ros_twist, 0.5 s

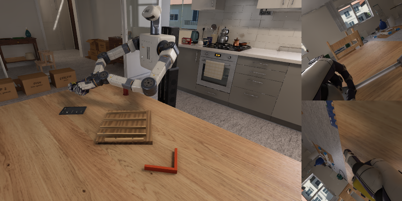R 728 -194 106, 88 -27 39, 32 -27 -91, 0, tips 68 94 79, 22 51 90, 5 45 85, -11 42 81, -29 47 76. L 698 13 68, 45 -25 -86, -88 5 -47, 0, tips 16 -42 105, 20 -54 107, 7 -45 63, -10 -43 56, -22 -42 51. Base. Camera 928 1203 564, -52 -74 -43, -82 57 1

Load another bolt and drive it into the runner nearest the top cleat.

right_twist: {linear: {x: 0.000, y: 0.000, z: 0.000}, angular: {x: 0.00, y: 0.00, z: 0.00}}
right_gripper: {position: 0.000}
right_thumb: {thumb_x: 0.000, thumb_y: 0.000, thumb_z: 0.000}
right_index: {index_x: 0.000, index_y: 0.000, index_z: 0.000}
right_middle: {middle_x: 0.000, middle_y: 0.000, middle_z: 0.000}
right_ring: {ring_x: 0.000, ring_y: 0.000, ring_z: 0.000}
right_little: {little_x: 0.000, little_y: 0.000, little_z: 0.000}
left_twist: {linear: {x: -0.003, y: -0.010, z: -0.001}, angular: {x: 0.00, y: 0.00, z: 0.00}}
left_gripper: {position: 0.000}
left_thumb: {thumb_x: 0.000, thumb_y: 0.000, thumb_z: 0.000}
left_index: {index_x: 0.000, index_y: 0.000, index_z: 0.000}
left_middle: {middle_x: 0.000, middle_y: 0.000, middle_z: 0.000}
left_ring: {ring_x: 0.000, ring_y: 0.000, ring_z: 0.000}
left_little: {little_x: 0.000, little_y: 0.000, little_z: 0.000}
cmd_vel: {linear: {x: 0.000, y: 0.000}, angular: {z: 0.000}}
